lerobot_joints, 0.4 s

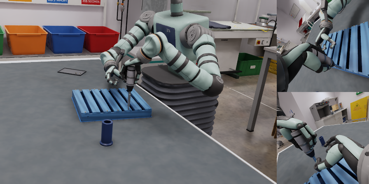R joints 63 4 -46 76 69 -40 67, 484 256 147, -38 83 -40, 91 42 0, 28, tips 13 11 91, 13 68 92, 5 37 62. L joints 30 58 7 116 116 -107 19, 466 296 174, 0 -3 -100, -63 77 -2, 26, tips 12 -18 104, 21 -56 105, 6 -57 105. Torso joints 186. Base. Camera 1022 1359 567, -46 -82 -35, -88 46 9
{"right_j1.pos": 63.1, "right_j2.pos": 3.6, "right_j3.pos": -46.1, "right_j4.pos": 76.4, "right_j5.pos": 69.3, "right_j6.pos": -40.5, "right_j7.pos": 67.0, "right_grip.pos": 35, "right_thumb_x.pos": 13.2, "right_thumb_y.pos": 11.3, "right_thumb_z.pos": 91.1, "right_index_x.pos": 12.8, "right_index_y.pos": 67.8, "right_index_z.pos": 91.8, "right_middle_x.pos": 5.1, "right_middle_y.pos": 36.6, "right_middle_z.pos": 62.4, "left_j1.pos": 29.6, "left_j2.pos": 57.7, "left_j3.pos": 7.1, "left_j4.pos": 115.9, "left_j5.pos": 116.5, "left_j6.pos": -107.2, "left_j7.pos": 18.7, "left_grip.pos": 32, "left_thumb_x.pos": 12.2, "left_thumb_y.pos": -18.3, "left_thumb_z.pos": 104.3, "left_index_x.pos": 20.6, "left_index_y.pos": -56.0, "left_index_z.pos": 105.3, "left_middle_x.pos": 5.6, "left_middle_y.pos": -57.0, "left_middle_z.pos": 105.0, "t1.pos": 186.3, "forward.pos": 0.0, "left.pos": 0.0, "turn_left.pos": 0.0}

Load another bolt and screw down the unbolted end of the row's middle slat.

{"right_j1.pos": 63.0, "right_j2.pos": 3.6, "right_j3.pos": -46.1, "right_j4.pos": 76.4, "right_j5.pos": 69.3, "right_j6.pos": -40.5, "right_j7.pos": 67.0, "right_grip.pos": 36, "right_thumb_x.pos": 12.6, "right_thumb_y.pos": 11.3, "right_thumb_z.pos": 91.6, "right_index_x.pos": 12.6, "right_index_y.pos": 67.8, "right_index_z.pos": 91.8, "right_middle_x.pos": 5.1, "right_middle_y.pos": 36.1, "right_middle_z.pos": 62.6, "left_j1.pos": 29.2, "left_j2.pos": 57.1, "left_j3.pos": 7.1, "left_j4.pos": 115.9, "left_j5.pos": 115.5, "left_j6.pos": -106.9, "left_j7.pos": 17.9, "left_grip.pos": 13, "left_thumb_x.pos": 14.5, "left_thumb_y.pos": -43.2, "left_thumb_z.pos": 96.3, "left_index_x.pos": 18.3, "left_index_y.pos": -43.0, "left_index_z.pos": 101.2, "left_middle_x.pos": 4.8, "left_middle_y.pos": -44.4, "left_middle_z.pos": 99.8, "t1.pos": 186.4, "forward.pos": 0.0, "left.pos": 0.0, "turn_left.pos": 0.0}
